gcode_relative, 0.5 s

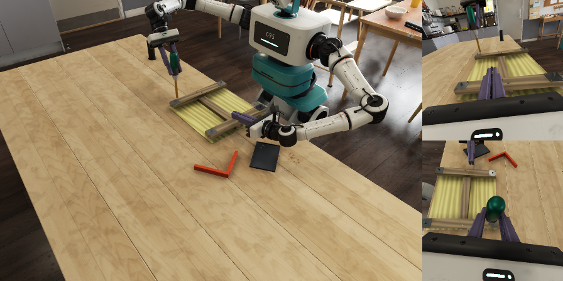R 534 -165 195, 6 62 -78, 99 -11 0, 32. L 439 126 88, 7 -98 -18, -100 -7 0, 2. Base. Camera 1138 889 839, -46 -61 -65, -80 60 -1

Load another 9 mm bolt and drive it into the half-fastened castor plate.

T1 G91 G1 X-28.3 Y81.9 Z30.9 A0.0 B-0.1 C3.5 S0.0
T2 G91 G1 X0.0 Y0.0 Z0.0 A0.0 B0.0 C0.0 S0.0
